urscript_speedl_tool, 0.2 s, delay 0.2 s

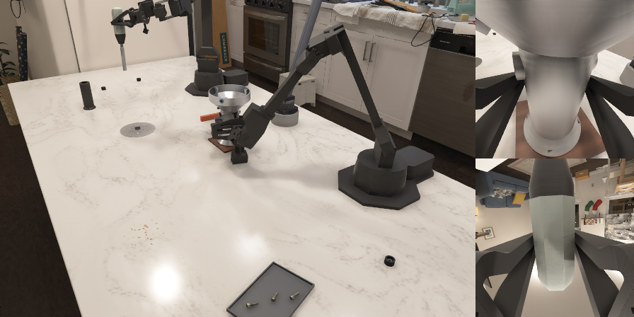R -402 211 1284, -98 20 -6, 6 -4 -100, 34. L -26 481 1096, -24 13 96, 97 1 24, 61. Camera 565, 0 49 87, 100 0 0

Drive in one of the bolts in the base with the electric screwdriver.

speedl(in_tool([0.020, 0.161, -0.165, -0.71, 0.00, -0.10]), a=5) # right
rq_move(140) # right
speedl(in_tool([0.000, 0.000, 0.000, 0.00, 0.00, 0.00]), a=5) # left
rq_move(34) # left
